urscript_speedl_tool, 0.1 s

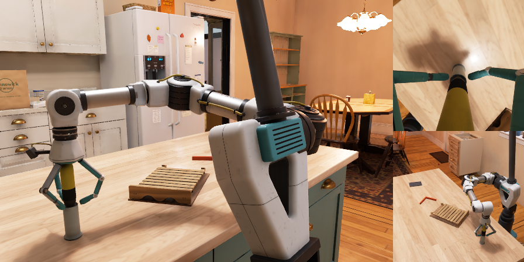R -345 375 761, -2 100 -3, 25 3 97, 47, tips 0 -30 167, 26 15 168, -26 15 167. Base. Camera 446, 0 20 98, 100 1 0

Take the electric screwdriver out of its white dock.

speedl(in_tool([-0.002, -0.003, 0.018, 0.00, 0.00, 0.00]), a=5)
rq_move(186)
set_thumb([0.000, 0.000, 0.000])
set_index([0.000, 0.000, 0.000])
set_middle([0.000, 0.000, 0.000])
set_base([0.000, 0.000, 0.00])
